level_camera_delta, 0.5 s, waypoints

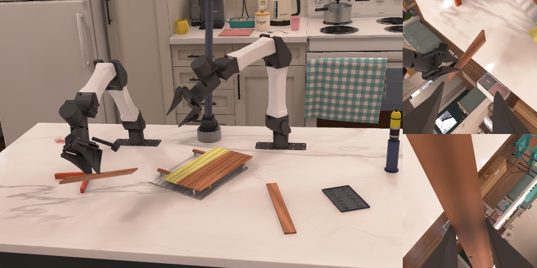R -379 732 1510, 15 59 -80, 74 -60 -30, 34. L -129 645 1725, -74 51 -43, 67 63 -40, 56. Camera 1634, -2 38 93, 100 6 0

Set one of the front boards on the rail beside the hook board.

R518503492488506463495 L501458436514495537501
